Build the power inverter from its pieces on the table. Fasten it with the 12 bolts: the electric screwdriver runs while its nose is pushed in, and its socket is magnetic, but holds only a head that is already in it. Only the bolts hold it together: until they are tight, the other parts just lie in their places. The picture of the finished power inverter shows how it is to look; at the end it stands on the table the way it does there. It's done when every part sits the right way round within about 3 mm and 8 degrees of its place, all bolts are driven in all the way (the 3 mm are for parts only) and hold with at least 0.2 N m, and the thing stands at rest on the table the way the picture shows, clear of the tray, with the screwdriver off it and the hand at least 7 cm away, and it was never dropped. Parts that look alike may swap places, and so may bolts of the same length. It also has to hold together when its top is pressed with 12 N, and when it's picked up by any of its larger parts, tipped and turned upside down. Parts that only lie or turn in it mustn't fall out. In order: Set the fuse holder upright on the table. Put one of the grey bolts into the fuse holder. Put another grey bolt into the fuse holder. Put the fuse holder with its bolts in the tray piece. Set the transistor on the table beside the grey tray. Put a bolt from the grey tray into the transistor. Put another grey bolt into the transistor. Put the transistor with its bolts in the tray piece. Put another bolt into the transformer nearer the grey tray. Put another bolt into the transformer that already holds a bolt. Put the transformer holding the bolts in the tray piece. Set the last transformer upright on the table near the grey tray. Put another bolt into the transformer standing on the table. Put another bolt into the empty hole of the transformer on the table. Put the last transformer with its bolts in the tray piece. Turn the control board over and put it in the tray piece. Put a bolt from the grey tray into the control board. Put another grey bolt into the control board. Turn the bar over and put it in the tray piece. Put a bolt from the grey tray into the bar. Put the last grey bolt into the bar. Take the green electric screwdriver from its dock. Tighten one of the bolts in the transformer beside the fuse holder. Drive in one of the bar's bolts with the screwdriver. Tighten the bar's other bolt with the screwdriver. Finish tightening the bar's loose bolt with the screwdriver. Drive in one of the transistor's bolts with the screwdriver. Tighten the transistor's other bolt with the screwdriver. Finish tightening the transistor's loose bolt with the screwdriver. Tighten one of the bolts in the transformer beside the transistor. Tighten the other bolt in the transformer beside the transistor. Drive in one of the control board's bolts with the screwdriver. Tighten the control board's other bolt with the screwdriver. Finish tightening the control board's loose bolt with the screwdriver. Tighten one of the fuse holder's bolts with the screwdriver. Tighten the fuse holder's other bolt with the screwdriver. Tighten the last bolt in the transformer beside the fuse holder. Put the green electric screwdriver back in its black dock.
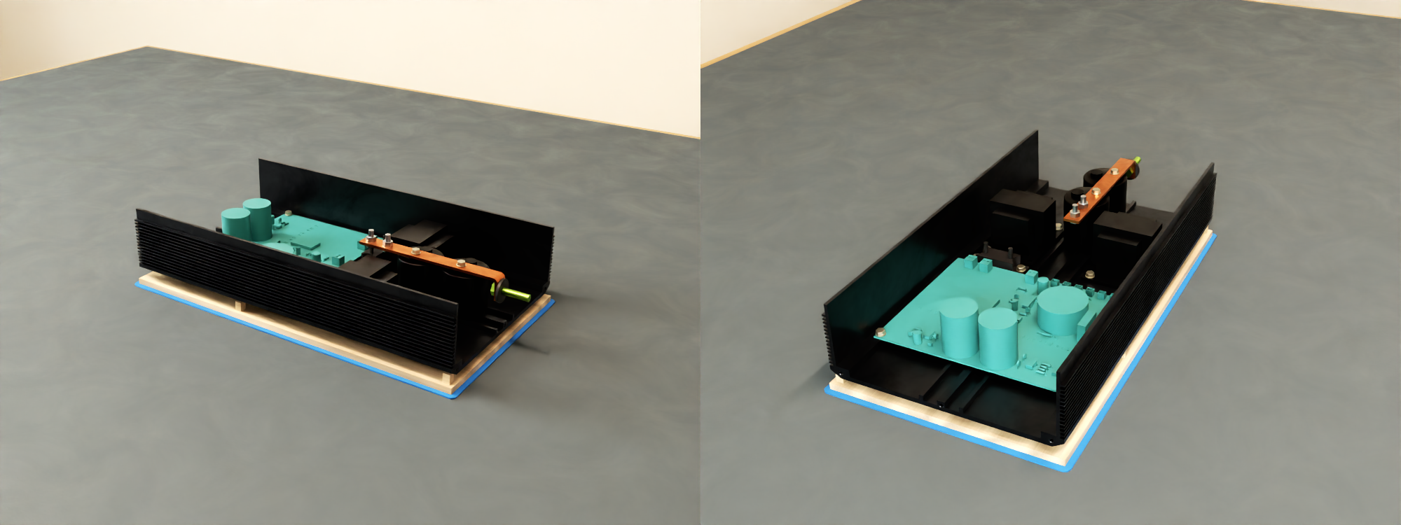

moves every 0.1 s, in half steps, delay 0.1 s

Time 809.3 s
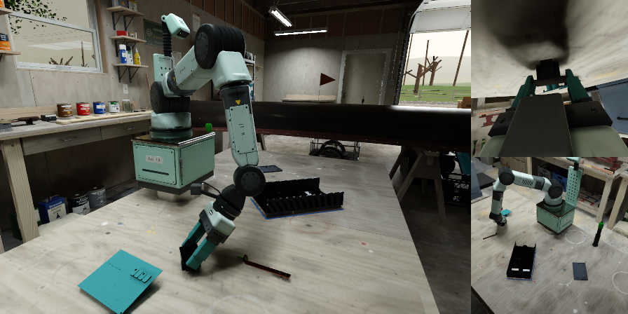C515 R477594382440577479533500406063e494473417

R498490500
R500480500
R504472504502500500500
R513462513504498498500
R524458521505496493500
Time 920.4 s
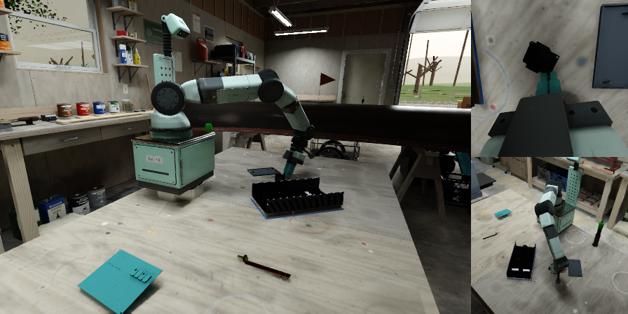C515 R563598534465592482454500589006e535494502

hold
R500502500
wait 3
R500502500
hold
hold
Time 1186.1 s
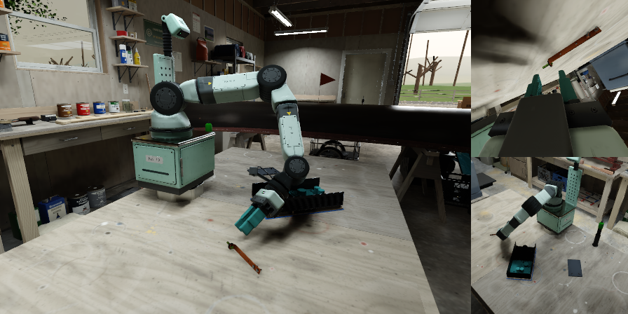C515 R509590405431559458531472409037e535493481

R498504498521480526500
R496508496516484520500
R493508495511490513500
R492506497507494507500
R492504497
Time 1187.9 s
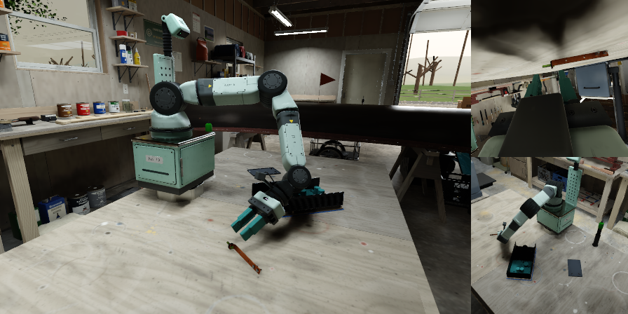C515 R507592404426550455552500414037e536497478

R485510492
R478514486
R474518485
R474518485
R479514488
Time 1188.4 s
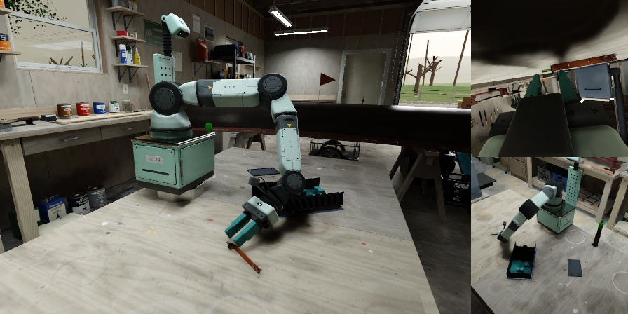C515 R502595401426550455552499415037e536500476

R481514492
R485514496502500500463
hold
R490514499504502502500
hold
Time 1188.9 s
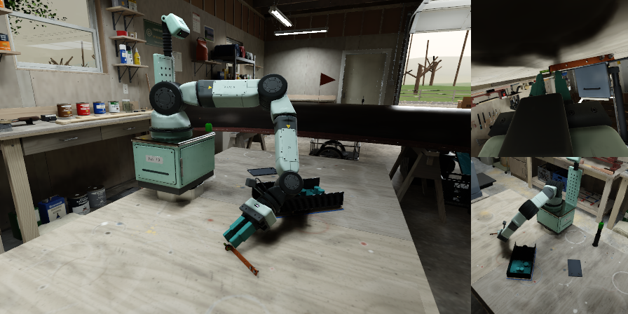C515 R500595399427550454552498415009e535501475

hold
hold
R500502500
R500500500500500500500
hold
hold
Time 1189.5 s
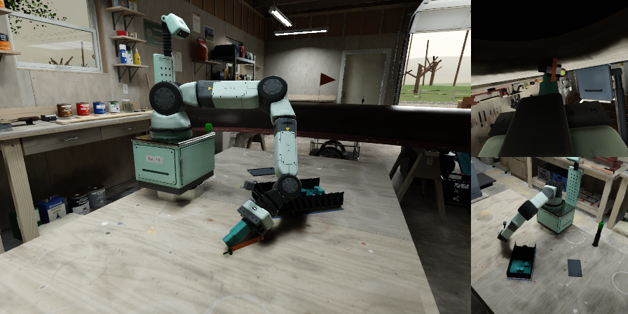C515 R499597400426550455552500414000e535502474

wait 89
R500498500
R500492500
R500486502
R500480502506498499500
R498476502512496501514
R496476502520494500507
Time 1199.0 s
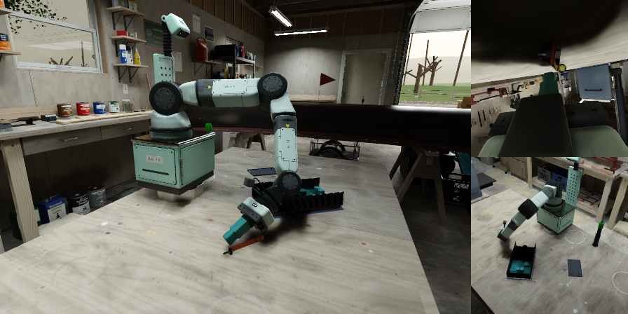C515 R499593400427552456553502415000e535496474

R494480503528490499508
R492488503538486500500
R492498505544482497497
R492502503544478495500
R494502503544474493504
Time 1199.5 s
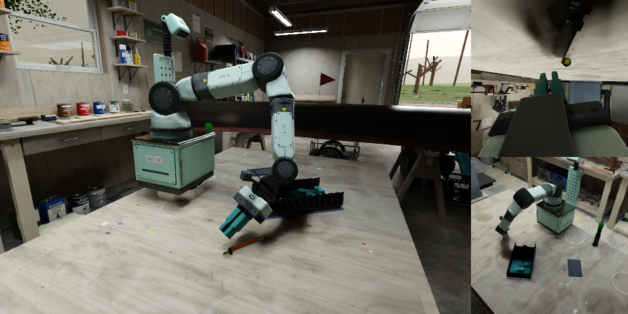C515 R497590401433566466563527428011e529480462

R494502503541470490500
R496502502539468486504
R498502504532464482500
R498502502526460479505
R496502500518458476500
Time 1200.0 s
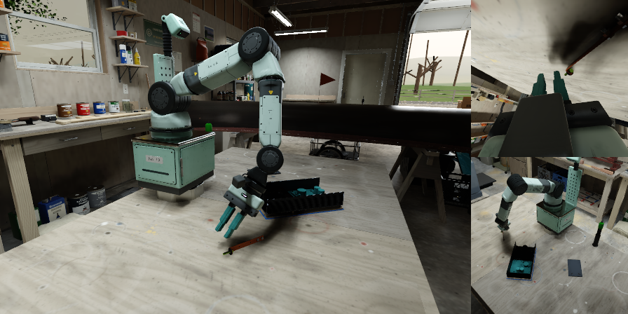C515 R496590402451583473585538463024e518466450

R498500500511456475504
R500500500503456475500
R500500498497456474503
R500500500491458473500e554546573
R502498498485458473503
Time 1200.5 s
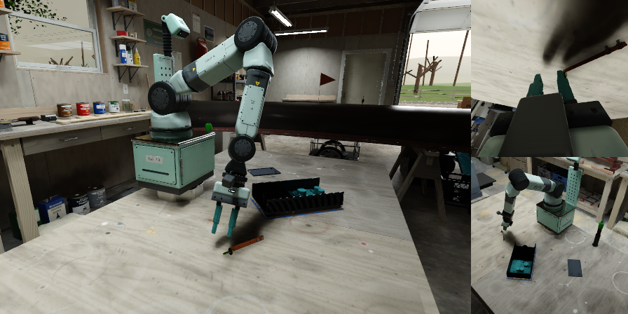C515 R496591401485592464598517504031e523467459

R503496494479458474500
R505494493475460475500
R505492493471462473500
R505492493467464475503
R503496494468470479500
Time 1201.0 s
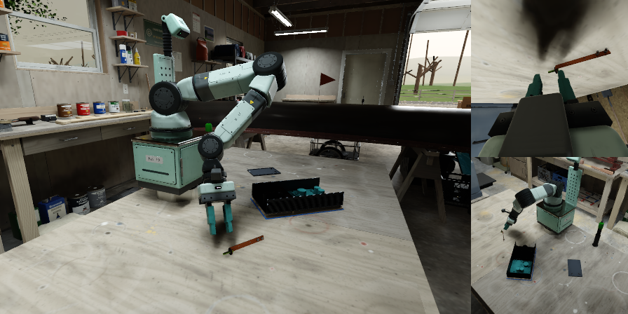C515 R496589400523581446592500539037e534493470

R505502491474476485500
R505506489481482488500
R505506489485490492500
R505506491491496495500
R505506493
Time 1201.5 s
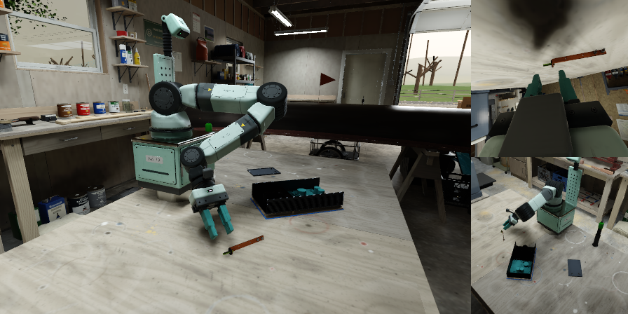C515 R497589398541566437584500555037e534509468

R504504496
hold
hold
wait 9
R502504498
R503508494
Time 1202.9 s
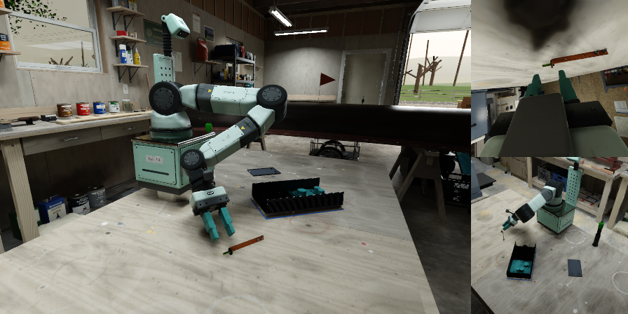C515 R498590397541565436584500555037e534509468

R507514487
R510518483
R514522482
R514522482
R510518485
